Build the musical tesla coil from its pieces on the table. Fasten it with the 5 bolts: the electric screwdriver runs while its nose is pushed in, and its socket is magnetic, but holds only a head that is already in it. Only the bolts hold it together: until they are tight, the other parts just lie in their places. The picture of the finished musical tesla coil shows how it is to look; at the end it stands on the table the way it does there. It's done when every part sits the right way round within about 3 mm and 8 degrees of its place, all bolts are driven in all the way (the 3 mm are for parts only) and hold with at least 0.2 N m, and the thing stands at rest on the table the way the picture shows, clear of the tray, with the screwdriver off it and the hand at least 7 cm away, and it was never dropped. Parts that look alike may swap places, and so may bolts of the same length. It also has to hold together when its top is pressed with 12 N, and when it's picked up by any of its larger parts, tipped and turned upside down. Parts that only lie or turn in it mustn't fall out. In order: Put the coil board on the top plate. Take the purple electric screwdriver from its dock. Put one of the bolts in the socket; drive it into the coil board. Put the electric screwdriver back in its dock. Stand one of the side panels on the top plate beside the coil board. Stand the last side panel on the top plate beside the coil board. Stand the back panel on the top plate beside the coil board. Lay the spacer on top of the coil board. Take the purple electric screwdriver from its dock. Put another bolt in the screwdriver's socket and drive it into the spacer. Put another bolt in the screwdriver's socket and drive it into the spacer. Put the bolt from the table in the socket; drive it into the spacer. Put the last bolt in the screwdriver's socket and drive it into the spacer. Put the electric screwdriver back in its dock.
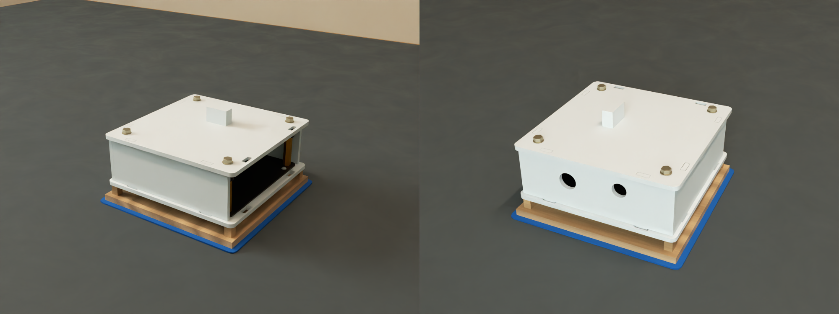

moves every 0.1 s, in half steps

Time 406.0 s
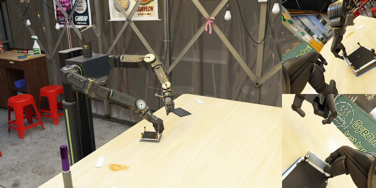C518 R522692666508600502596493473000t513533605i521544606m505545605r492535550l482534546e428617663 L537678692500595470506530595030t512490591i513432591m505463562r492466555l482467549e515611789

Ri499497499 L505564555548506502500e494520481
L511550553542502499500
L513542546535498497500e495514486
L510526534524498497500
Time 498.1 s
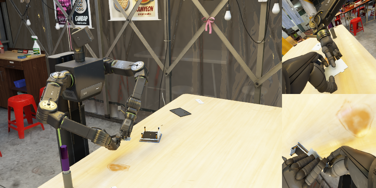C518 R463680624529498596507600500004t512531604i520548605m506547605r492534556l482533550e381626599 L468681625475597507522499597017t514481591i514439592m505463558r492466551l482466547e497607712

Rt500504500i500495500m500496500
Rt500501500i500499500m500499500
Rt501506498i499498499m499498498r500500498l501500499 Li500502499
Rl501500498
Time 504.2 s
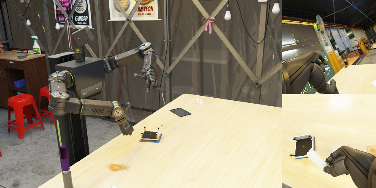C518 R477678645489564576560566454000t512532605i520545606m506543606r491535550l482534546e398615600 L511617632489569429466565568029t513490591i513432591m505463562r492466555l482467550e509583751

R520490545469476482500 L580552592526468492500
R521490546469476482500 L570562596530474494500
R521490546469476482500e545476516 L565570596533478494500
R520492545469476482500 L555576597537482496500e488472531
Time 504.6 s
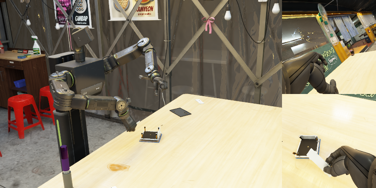C518 R481677652486577562572551453000t512532605i520545606m506543606r491535550l482534546e404612602 L524626646502579438457557571029t513490591i513432591m505463562r492466555l482467550e507577759

R520490542471478481500 L545578598538486497500
R518492543471478481500 L533580600538492497500
R518490543471476481500 L524578601540498498500e488482528
R520492545469476482500 L515580601540502498500e497500538
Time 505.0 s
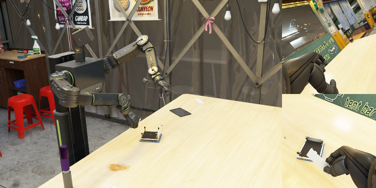C518 R484676658488587547582536455000t513532605i520545606m506543606r491535550l482534546e410609605 L532639662507589455454543578029t513490591i513432591m505463562r492466555l482467550e506574764

R520492545469476482500 L505582599541506500500e506520544
R520494545469476482500 L498586600540510501500e510534551
R520494545469476482500 L490588600538514503500e510540554
R520494545469476482500 L485592599535518503500e510544551
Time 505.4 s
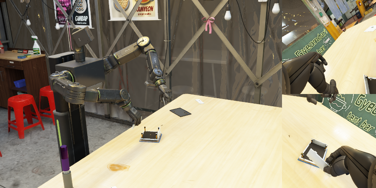C518 R488675663490594532589523461000t513532605i520545606m506543606r491535550l482534546e418607609 L533651677506596472456527586029t513490591i513432591m505463562r492466555l482467550e507579773

R518492546468476481500 L478594594534520504500e508548547
R517494544471478481500 L474596590531522504500
R516494540472480482500e543488534 L475596584528522504500
R513496532478482485500 L476586571525520504500e506546527
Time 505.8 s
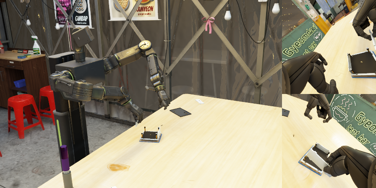C518 R492674670498599513596506471000t513532605i520545606m506543606r491535550l482534546e425606614 L530668694502600491466509594029t513490591i513432591m505463562r492466555l482467550e508586781

R508496523483486488500t500506499 L481566550520516503500e506546521
R504498516 L486544532513512502500
R500498508494496497500t500506498
hold
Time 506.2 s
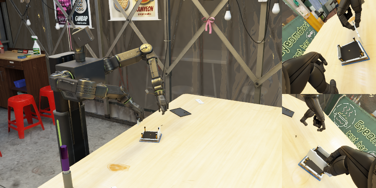C518 R493674673502600506597500477000t512532605i520545606m506543606r491535550l482534546e428605617 L528677701500600500473501596029t513490591i513432591m505463562r492466555l482467550e509592784

hold
hold
hold
hold
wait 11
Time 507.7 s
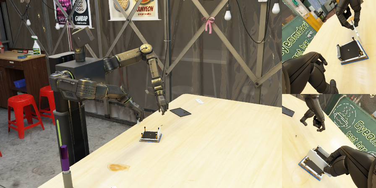C518 R493674673502600505597499477000t512532605i520545606m506543606r491535550l482534546e429605617 L528678701501600500474500597029t513490591i513432591m505463562r492466555l482467550e509592784

B496505500
B489515500
B480528501
B472538501
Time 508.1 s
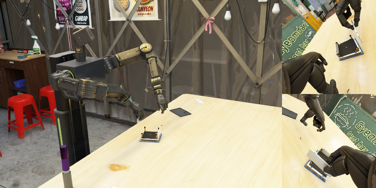C518 R493674682502600506597499477000t512532605i520545606m506543606r491535550l482534546e429605624 L527678710501600501474500596029t513490591i513432591m505463562r492466555l482467550e508592792

B467544501
Rt499506498 B466546501
B467545501
B472539501
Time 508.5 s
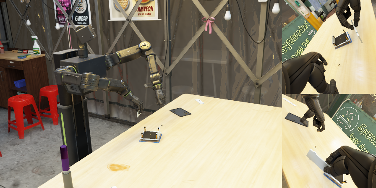C518 R492674708502600505597499478000t512532605i520545606m506543606r491535550l482534546e428605649 L527678736501600500473500596029t513490591i513432591m505463562r492466555l482467550e508592816

B478529501
Ri500498499 B487517501
Rt500506498
hold
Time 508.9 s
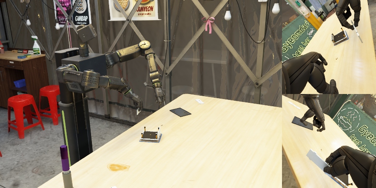C518 R492674716502600505597499478000t512532604i520545605m506543606r491535550l482534546e428605659 L527678744501600500473500596029t513490591i513432591m505463562r492466555l482467550e507592826

hold
hold
hold
hold
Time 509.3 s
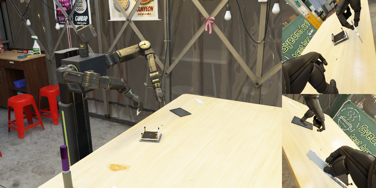C518 R492674716502600505598499478000t512532604i520545605m506543606r491535550l482534546e428605659 L527678744501600500473500596029t513490591i513432591m505463562r492466555l482467550e507592827

hold
hold
hold
hold
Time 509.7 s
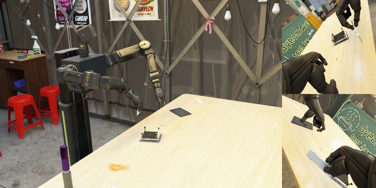C518 R492674715502600505597499478000t512532604i520545605m506543606r491535550l482534546e428605659 L527678744501600500473500596029t513490591i513432591m505463562r492466555l482467550e507592827

Rm499496498
hold
Rt501506498
hold
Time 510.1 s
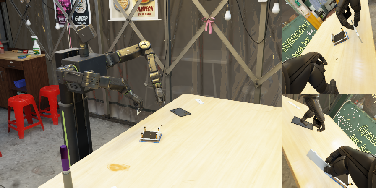C518 R492674716502600505597499478000t512532604i520545605m505543606r491535550l482534546e428605659 L527678744501600500473500596029t513490591i513432591m505463562r492466555l482467550e507592827

hold
hold
Rt500506499
hold
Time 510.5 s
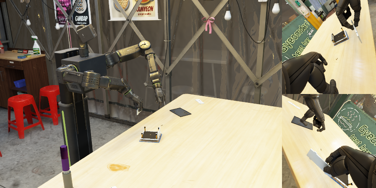C518 R492674716502600505597499478000t512532605i520545605m505543606r491535550l482534546e428605659 L527678744501600500473500596029t513490591i513432591m505463562r492466555l482467550e507592827

hold
Ri499497499
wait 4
Rt500506498
hold
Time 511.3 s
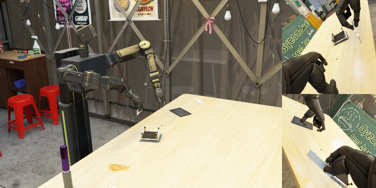C518 R492674716502600505597499478000t512532605i520545605m505543606r491535550l482534546e428605659 L527678744501600500473500596029t513490591i513432591m505463562r492466555l482467550e507592827

hold
hold
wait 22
Rm500497499
hold
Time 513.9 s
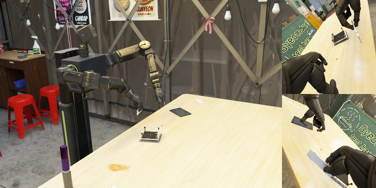C518 R492674716502600505597499478000t512532605i520545605m505543606r491535550l482534546e428605659 L527678744501600500473500596029t513490591i513432591m505463562r492466555l482467550e507592827

hold
Rm500496498
hold
hold
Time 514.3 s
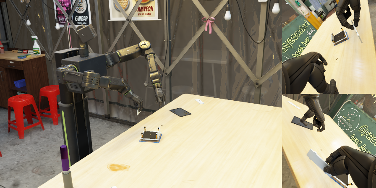C518 R492674716502600505597499478000t512532605i520545605m505544606r491535550l482534546e428605659 L527678744501600500473500596029t513490591i513432591m505463562r492466555l482467550e507592827

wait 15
Ri500498499
hold
hold
hold
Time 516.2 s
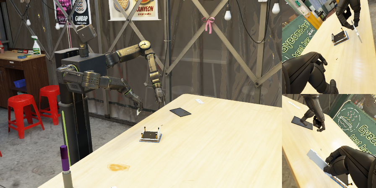C518 R492674716502600505597499478000t512533605i520545605m505544606r491535550l482534546e428605659 L527678744501600500473500596029t513490591i513432591m505463562r492466555l482467550e507592827

hold
Rt500507498
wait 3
R498500486 L497500494499500501500
R500504470501498499500 L498502486498498504500e506512489
R499508438500496497500 L500506470497496508500e511522479
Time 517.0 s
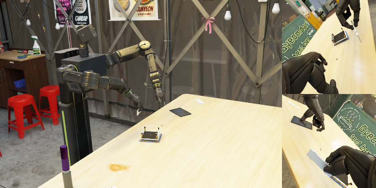C518 R492674714502600505598499478000t512533605i520545605m505544606r491535550l482534546e427605658 L527678743500600500473500596029t513490591i513432591m505463562r492466555l482467550e507593826

R500514409502494496500 L503510453495494513500e515534469
R501516381500492494500 L505514438494494517500e520546460
R502516367502492493500 L505518427491492520500e523558454
R500518363502492493500 L504520419491490522500e520570451
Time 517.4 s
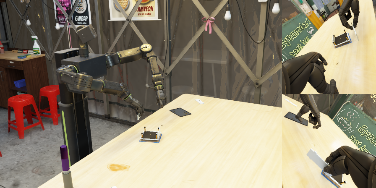C518 R493677698504600506598497482000t512533605i520545605m505544606r491535550l482534546e417605650 L527680734491600497470500595029t513490591i513432591m505463562r492466555l482467550e510599821

R500520366502492493500 L503522418489488527500
R500524377500492494500 L504522414489488527500
R502524391500494494500 L506520412488490525500
R504532422 L506520412488490525500
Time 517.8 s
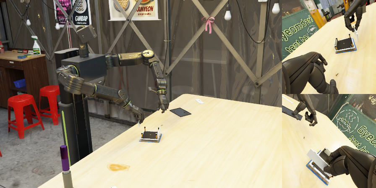C518 R493681678507600507599494486000t512533605i520545605m505544606r491535550l482534546e407606645 L528683721477597492464500593029t513490591i513432591m505463562r492466555l482467550e512609811

R507542452 L504520417489490524500
R506546478e513524505 L505520424489490521500
R506548492 L505518432491490520500
R503538497499500499500 L503514448492492515500
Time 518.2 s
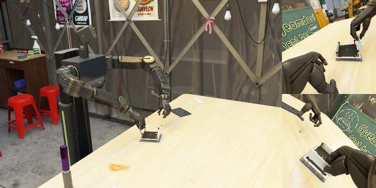C518 R494688672507599507599494487000t512533605i520545605m505544606r491535550l482534546e407610645 L529687708466593485460500592029t513490591i513432591m505463562r492466555l482467550e513618801

R503528500 L501510463494494511500
R500516500 L499506479
hold
hold
